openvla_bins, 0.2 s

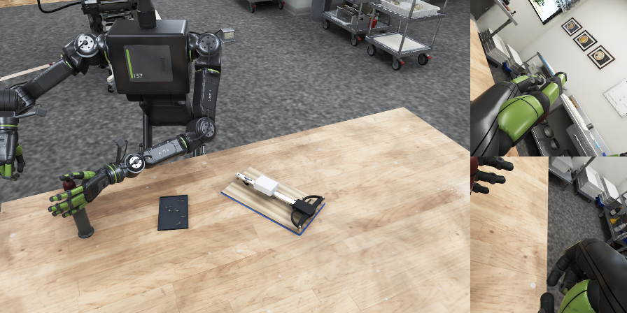R -641 58 1106, -1 78 62, 3 62 -78, 2, tips 17 35 106, 18 59 108, 7 43 74, -10 40 66, -21 39 59. L -502 77 1054, -99 0 -16, -13 -58 80, 32, tips 68 -88 87, 32 -131 109, 5 -140 115, -21 -131 112, -46 -111 95. Base. Camera 907, 1 -79 -62

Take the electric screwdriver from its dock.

128 128 128 128 128 128 5 128 128 128 128 128 128 128 128 128 128 128 128 128 128 128 127 128 128 128 128 128 86 128 128 128 128 128 128 128 128 128 128 128 128 128 128 128 128 128 128
